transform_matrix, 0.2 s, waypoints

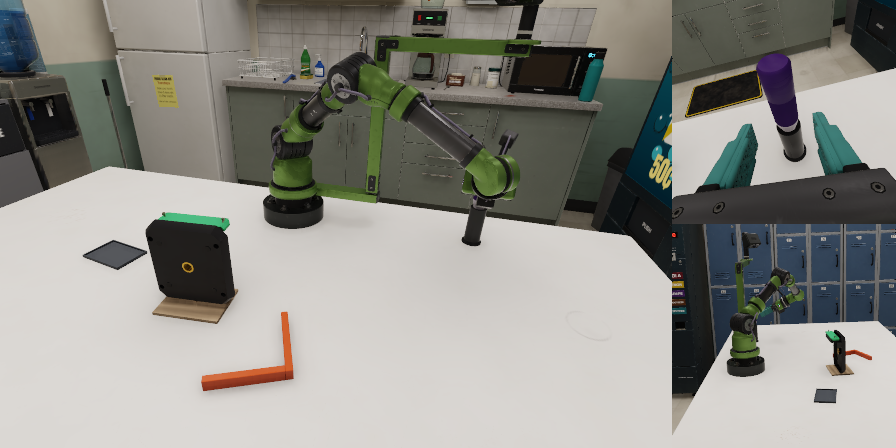R 59 480 166, -89 8 -45, 9 100 0, 60. Camera 877 353 468, -86 -22 -47, -26 96 3
matrix: -0.453 0.090 -0.887 0.059 0.042 0.996 0.080 0.480 0.891 -0.001 -0.454 0.166; gripper: 0.060

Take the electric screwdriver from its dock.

matrix: -0.453 0.092 -0.887 0.059 0.041 0.996 0.082 0.480 0.891 0.001 -0.455 0.166
